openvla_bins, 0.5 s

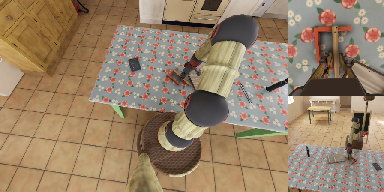R 340 -169 991, -8 32 94, 74 -62 27, 28. Base. Camera 1632, 0 -40 -91

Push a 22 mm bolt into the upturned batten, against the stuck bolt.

128 126 125 128 128 128 59 128 128 128
